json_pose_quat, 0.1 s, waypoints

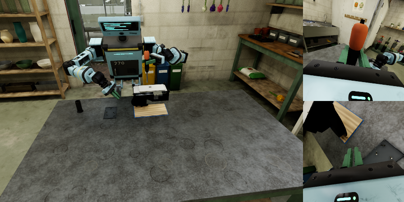R 564 -52 882, 12 62 -77, 81 -51 -29, 8. L 647 160 1186, 58 -82 0, -82 -58 0, 29. Base. Camera 1752 76 1593, -84 9 -54, 11 99 0
{"right": {"position": [0.564, -0.052, 0.882], "rotation": [0.269, -0.845, -0.417, -0.202], "gripper": 0.008}, "left": {"position": [0.647, 0.160, 1.186], "rotation": [0.326, 0.630, -0.324, 0.627], "gripper": 0.029}, "base": [0.000, 0.000, 0.000]}

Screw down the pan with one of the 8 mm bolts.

{"right": {"position": [0.551, -0.026, 0.824], "rotation": [0.087, -0.961, -0.259, -0.047], "gripper": 0.009}, "left": {"rotation": [0.327, 0.629, -0.325, 0.626], "gripper": 0.001}}
